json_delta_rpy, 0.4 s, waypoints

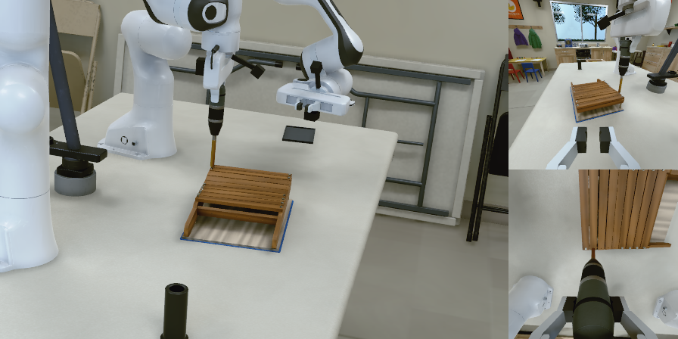R 318 98 262, 0 0 -100, 11 -99 0, 37. L 488 343 194, -20 -98 -7, -98 20 0, 14. Camera 830 -1692 751, -21 92 -34, 97 25 8

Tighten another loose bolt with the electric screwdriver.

{"right": {"position": {"x": 0.0, "y": -0.1, "z": -0.3}, "rotation": {"roll": -0.2, "pitch": -0.7, "yaw": -0.3}, "grip": 0.02}, "left": {"position": {"x": -0.4, "y": -0.3, "z": -0.1}, "rotation": {"roll": 0.2, "pitch": -0.3, "yaw": 0.0}}}
